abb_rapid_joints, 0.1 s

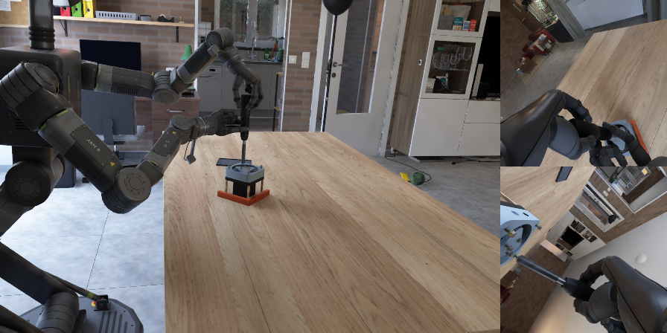R joints 44 13 -55 101 -28 -43 -29, 606 23 245, 97 -25 4, 25 97 3, 20, tips 15 30 124, 23 64 125, 7 67 125, -10 43 56, -22 42 51. L joints 82 8 -43 74 47 -94 16, 604 22 320, 0 2 -100, -88 48 2, 23, tips 16 -23 124, 25 -57 125, 7 -65 125, -10 -43 56, -22 -42 51. Torso joints 270. Base. Camera 339 -1270 536, 21 93 -31, 98 -20 5
T_ROB_R: MoveAbsJ [44.0,12.5,-55.0,100.9,-27.6,-43.5,-29.2], vmax, fine, tool0;
T_ROB_R: g_MoveTo 20.3;
T_ROB_R: Set_thumb [14.7,30.2,123.5];
T_ROB_R: Set_index [22.7,64.4,125.1];
T_ROB_R: Set_middle [6.7,66.6,124.5];
T_ROB_R: Set_ring [-10.0,42.9,56.1];
T_ROB_R: Set_little [-21.7,41.7,50.6];
T_ROB_L: MoveAbsJ [82.0,8.1,-42.6,74.0,47.0,-94.4,16.1], vmax, fine, tool0;
T_ROB_L: g_MoveTo 23.0;
T_ROB_L: Set_thumb [15.6,-23.3,124.2];
T_ROB_L: Set_index [24.7,-57.3,125.1];
T_ROB_L: Set_middle [6.7,-65.3,124.6];
T_ROB_L: Set_ring [-10.4,-42.6,56.2];
T_ROB_L: Set_little [-21.9,-41.6,51.1];
Set_torso [269.7];
Set_base [0.0,0.0,0.0];

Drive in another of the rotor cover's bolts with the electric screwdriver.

T_ROB_R: MoveAbsJ [41.8,12.4,-53.3,101.7,-30.5,-41.7,-26.5], vmax, fine, tool0;
T_ROB_R: g_MoveTo 5.7;
T_ROB_R: Set_thumb [20.7,53.5,115.4];
T_ROB_R: Set_index [20.7,48.8,119.9];
T_ROB_R: Set_middle [5.9,51.8,117.8];
T_ROB_R: Set_ring [-9.8,42.6,55.8];
T_ROB_R: Set_little [-21.3,41.7,50.6];
T_ROB_L: MoveAbsJ [83.6,7.8,-45.8,73.9,47.6,-94.7,17.5], vmax, fine, tool0;
T_ROB_L: g_MoveTo 8.6;
T_ROB_L: Set_thumb [16.6,-51.5,115.1];
T_ROB_L: Set_index [21.6,-45.2,121.1];
T_ROB_L: Set_middle [5.2,-49.4,117.7];
T_ROB_L: Set_ring [-10.6,-42.9,56.1];
T_ROB_L: Set_little [-21.5,-41.6,51.0];
Set_base [0.0,0.1,0.0];
